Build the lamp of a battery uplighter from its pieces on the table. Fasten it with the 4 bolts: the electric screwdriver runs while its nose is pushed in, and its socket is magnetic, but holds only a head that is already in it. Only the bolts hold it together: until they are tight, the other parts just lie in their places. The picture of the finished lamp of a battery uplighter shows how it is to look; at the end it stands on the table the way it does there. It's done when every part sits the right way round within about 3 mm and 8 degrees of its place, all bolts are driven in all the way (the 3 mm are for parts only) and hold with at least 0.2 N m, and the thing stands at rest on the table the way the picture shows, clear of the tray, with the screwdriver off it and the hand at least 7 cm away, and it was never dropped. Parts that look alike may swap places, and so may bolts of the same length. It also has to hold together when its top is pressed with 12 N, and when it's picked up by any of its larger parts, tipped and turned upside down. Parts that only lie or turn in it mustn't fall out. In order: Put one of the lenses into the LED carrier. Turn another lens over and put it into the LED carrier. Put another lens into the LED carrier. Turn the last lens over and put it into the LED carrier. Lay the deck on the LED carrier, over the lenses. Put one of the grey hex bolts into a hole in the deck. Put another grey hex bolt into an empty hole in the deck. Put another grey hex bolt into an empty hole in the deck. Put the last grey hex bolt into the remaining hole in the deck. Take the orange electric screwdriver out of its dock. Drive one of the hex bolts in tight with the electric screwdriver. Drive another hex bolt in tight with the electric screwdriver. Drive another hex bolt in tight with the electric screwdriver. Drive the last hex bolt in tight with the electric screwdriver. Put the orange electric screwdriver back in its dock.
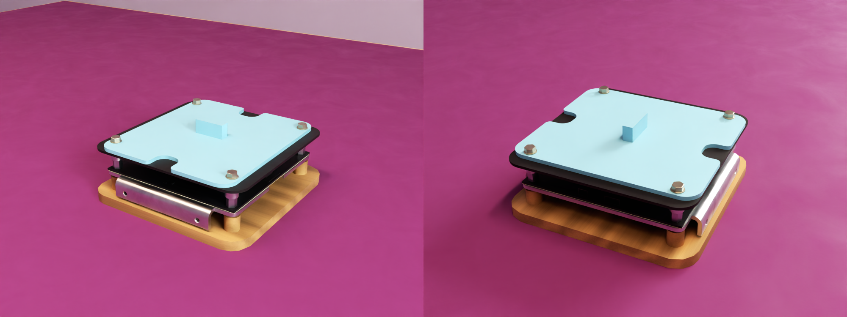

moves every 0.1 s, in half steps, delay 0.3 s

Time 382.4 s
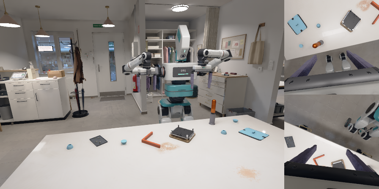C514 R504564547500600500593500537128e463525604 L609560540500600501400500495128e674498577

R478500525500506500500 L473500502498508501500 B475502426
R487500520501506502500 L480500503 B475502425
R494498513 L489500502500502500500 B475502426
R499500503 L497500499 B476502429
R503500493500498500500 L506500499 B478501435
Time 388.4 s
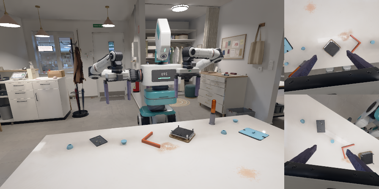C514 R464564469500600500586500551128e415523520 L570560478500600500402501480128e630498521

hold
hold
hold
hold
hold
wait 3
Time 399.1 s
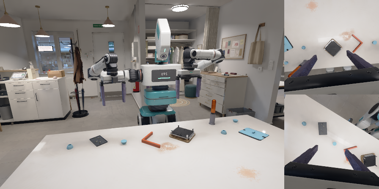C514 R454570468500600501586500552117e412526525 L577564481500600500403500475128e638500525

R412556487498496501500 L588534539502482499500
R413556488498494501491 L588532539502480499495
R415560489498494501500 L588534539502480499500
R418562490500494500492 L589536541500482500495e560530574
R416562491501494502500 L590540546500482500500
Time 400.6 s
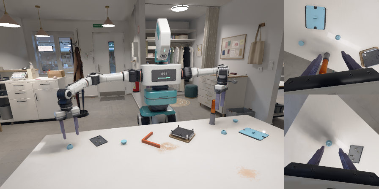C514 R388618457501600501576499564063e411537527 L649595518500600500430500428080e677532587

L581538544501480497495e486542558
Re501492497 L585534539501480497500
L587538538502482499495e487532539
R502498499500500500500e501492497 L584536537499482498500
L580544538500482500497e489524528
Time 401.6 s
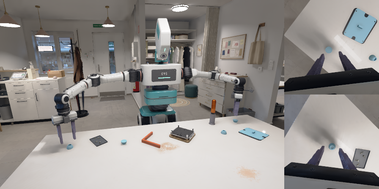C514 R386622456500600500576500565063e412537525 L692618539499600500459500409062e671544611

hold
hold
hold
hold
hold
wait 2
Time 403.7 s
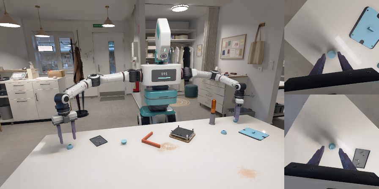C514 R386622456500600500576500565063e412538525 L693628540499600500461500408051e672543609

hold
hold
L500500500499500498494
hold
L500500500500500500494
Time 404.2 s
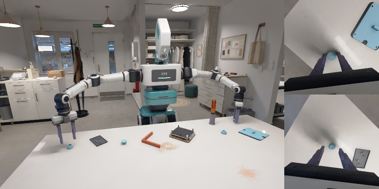C514 R386622456500600500576500565063e412538525 L693632540500600500461500408048e672543608

hold
L500500500500500500494
hold
L500500500500500500494
hold
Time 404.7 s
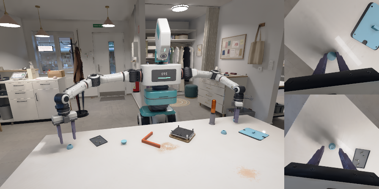C514 R386622456500600500576500565063e412538525 L693632540500600500461500408037e672543608

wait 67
L500494500
L500478500
L499458498500498500500
L496432493
L486420481501496502500
L461434463503492501500
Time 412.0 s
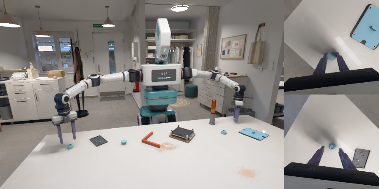C514 R386622456500600500576500565063e412538525 L693627540500600500462500408037e671543610

L438458446502488499500
L427480439500486500500
L423494437499488503500
L423498437499488503500
L424498434498486501500
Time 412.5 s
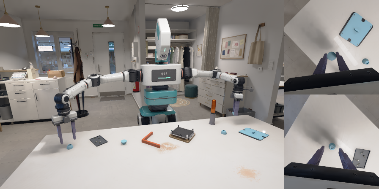C514 R386622456500600500576500565063e412538525 L681612529501600500470501405037e674539603

L423496433498486501500
L421494434498488501500
L417494443500488500500
L415494450500488500500e492472423
Re501492497 L413496458498488501500
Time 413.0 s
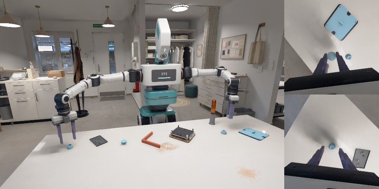C514 R386622456500600501576500565063e412538525 L660612511500600500482501402037e677532582

L411492463498488501500e486476431
L406492474499488503500
L403496480499490503500
L401492481498490501500
L400496482500490500500
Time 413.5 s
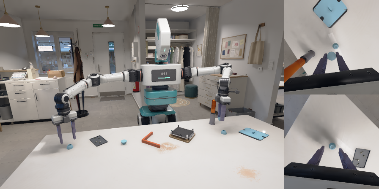C514 R386622456500600500576500565063e412538525 L636610500500600501493501400037e673526561

L400496482501490502500e459480422
L400496480499490503500
L400494480498490501500
L400494482498490501500
L401498484498490501500
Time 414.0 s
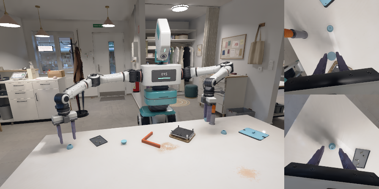C514 R386622456500600500576500565063e412537525 L608609495500600501503501400037e663521540

L411510485499492503500e437496440
L434534489501494502500
L458548493500494500500
L476546496498496501500
L486532497
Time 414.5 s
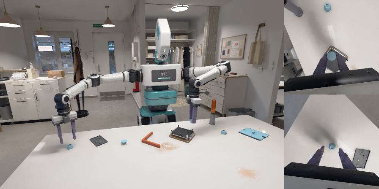C514 R386622456500600500576500565063e412537525 L584611490501600501511501401037e647520522

L494516499
hold
hold
hold
hold
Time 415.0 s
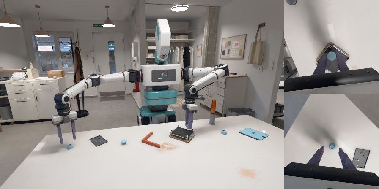C514 R386622456500600500576500565063e412537525 L580619490500600500513500401037e643524519

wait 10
L500502500
L497512499
L494522499
L494526499
L498522501
L500516500
L500510500
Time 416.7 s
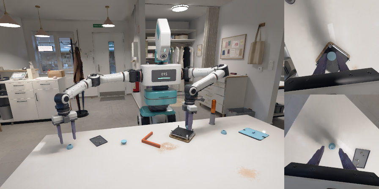C514 R386622456500600500576500565063e412537525 L579622490500600500513500401037e642527518

L500508500
L500508500
hold
hold
hold
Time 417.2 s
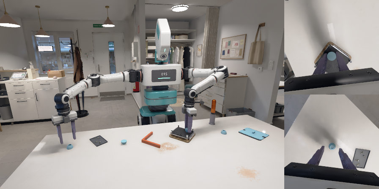C514 R386622456500600500576500565063e412537525 L579625490500600500513500401037e642528518

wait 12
L500502500
L500502500500500500514
L500502500500500500511
hold
hold
hold
hold
hold
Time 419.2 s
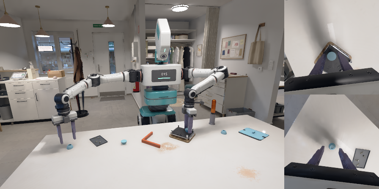C514 R386622456500600500576500565063e412537525 L579625490500600500513500401048e642528518

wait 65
R500502500500500500492 L500498500
R503512501 L500486500
R504526502500500500486 L500468500
R504536502 L500446500499504506500
R503542501 L503426498499506510503
R503534501 L514418496495512519500
R501522502 L524420497492520529507e574482570
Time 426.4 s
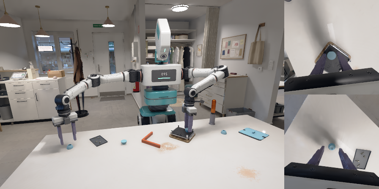C514 R386626456500600501576500565053e412539524 L579621490500600500512500401048e644525519

R501514502 L530428495491524534500
R502512499 L531436493488526538503
R501512497 L530440495485526537500
R499510498 L532438499484524536503
L531438500483524537500
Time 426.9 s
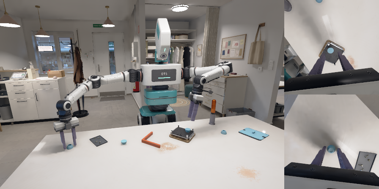C514 R387633457500600501576500565049e413540522 L585600488475597495497494400058e662523538

L528440499482522535500
R498506501 L522452498485518528500
L514466496488512519500
L507484496493508511500
L502496499498502504504
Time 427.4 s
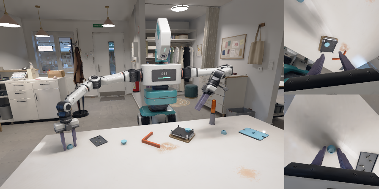C514 R387634456500600500576500565048e413541522 L593583488443581489481473406061e673530559

hold
hold
hold
L499500498500500500497
hold
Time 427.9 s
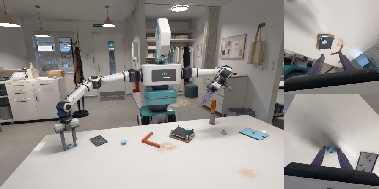C514 R387634456500600500576500565049e413541522 L594580488437576488479468408065e674531561

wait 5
R498504501
R498502501500500500494
hold
hold
hold
R498502501500500500494
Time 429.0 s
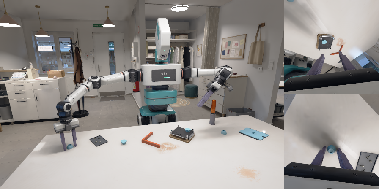C514 R387634456500600500576500565049e413541522 L594580488437576488479468408062e674531561

hold
R500502500500500500494
hold
R500502500500500500494
hold
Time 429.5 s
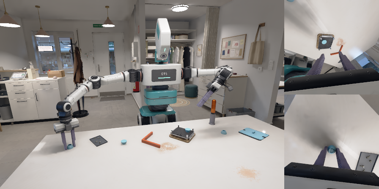C514 R387634456500600500576500565037e413541522 L594580488437576488479468408062e674531561

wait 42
R500490500 L497490499503498508500
R501474502502500499500 L495476496504494518500
R506446501501502494500 L493460493506488529500
R513422502502502492500 L492444491510486539500
R534418505503504486500 L494434490513486544500
R559428508506506482500 L495434489514486545500
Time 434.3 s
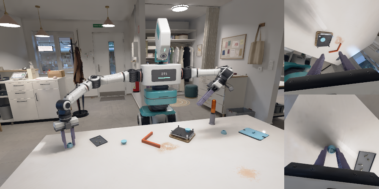C514 R387628456502600501577498564037e412539524 L593575487428568487487468406062e674532563

R581444509506508480500 L497434488514486545500
R595456509505508478500 L498434489514488545500
R603462511506508475500 L493436488514492545500e500508504
R606464512507508474500 L484438486515494547500
R603464511507506477500 L465448486515496543500
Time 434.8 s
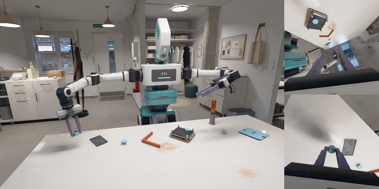C514 R404610458517598504579484559037e409535529 L592557484408536483511481402062e675535567

R601466510507506477500 L444464490514498538500
R601462510507508474500 L441478492510498527500
R602462512507508474500 L455490492505498516500e495508480
R601462510509506476500 L474496495
R600464509509506476500
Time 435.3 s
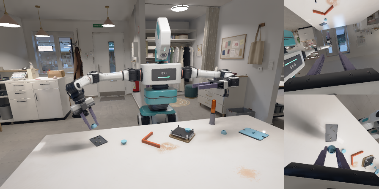C514 R432600462538592508577464552037e408534532 L581544481402503482518499402062e674539563

R600464506509506476500
R599464507510506478500
R599462507510506478500
R598460510509506476500e501492494
R596460511509506476500
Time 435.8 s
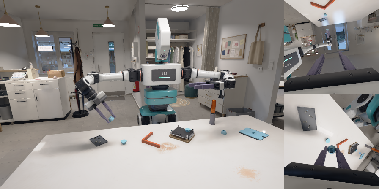C514 R459589464557581512570444544037e409534531 L578544480402500481519500402062e674539561

R596458511510506478500
R598460510510506478500 L500502500501500502500
R604460508510506478500
R605462510510506478500e511494479
R601462510510504478500 Le500506500
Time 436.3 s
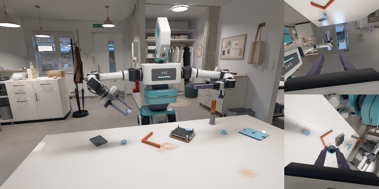C514 R486578467573567515559427535037e410534528 L578544480402500481519500402062e674539561

R598460510510504478500e511496477
R597458513511504477500 Le502508499
R599454512510506478500e515490472
R599458512511504479500 Le502506499
R596452511510504478500e523496465
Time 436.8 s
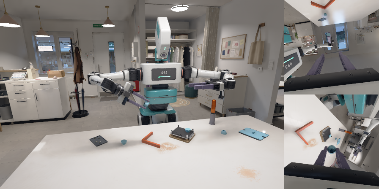C514 R514567470586549517544414524037e413534521 L578543480402500481519500402062e674539561

R595456512511504477500 Le500506500
R591454510510504478500e529524463
R591462510511502479500e534546460
R588462509512502478500e538550460
R586464510511502477500e542556462 Le500496500
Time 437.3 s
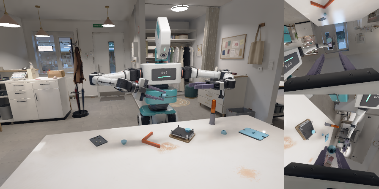C514 R541555474594529519527405513037e420536511 L578544480402500481519500402062e674540561

R584466509511502477500e547562466
R579470510512502478500e552564470
R565480507510502482500
R547486504508502486500e537546487
R525490503504502491500
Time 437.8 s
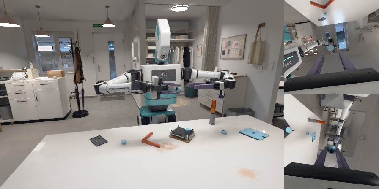C514 R564545477598507520507400502037e433552501 L578544480402500481519500402062e674539561

hold
hold
hold
hold
hold
